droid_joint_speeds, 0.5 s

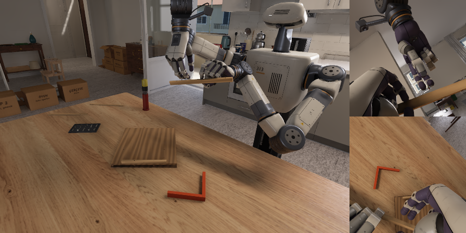R joints 116 26 -86 67 106 -103 37, 564 -125 393, -48 1 -88, 86 19 -47, 26, tips 15 26 125, 24 67 125, 6 68 125, -10 41 66, -21 39 59. L joints 56 -2 -58 118 -32 -91 51, 544 -78 362, 86 -9 -50, -51 0 -86, 3, tips 17 -34 106, 18 -59 107, 6 -45 63, -10 -43 56, -22 -42 51. Torso joints 604. Base. Camera 1117 369 564, -63 -64 -43, -72 70 1

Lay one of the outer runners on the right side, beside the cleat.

[-0.11, 0.14, 0.03, 0.21, 0.06, 0.17, -0.14, 0.73, 0.000, 0.003, 0.000, 0.000, 0.000, 0.000, 0.001, -0.002, -0.001, 0.000, 0.000, 0.000, 0.000, 0.000, 0.000, 0.00, 0.00, 0.00, 0.00, 0.00, 0.00, 0.00, 1.00, 0.000, 0.000, 0.000, 0.000, 0.000, 0.000, 0.000, 0.000, 0.000, 0.000, 0.000, 0.000, 0.000, 0.000, 0.000, 0.002, 0.000, 0.000, 0.000]
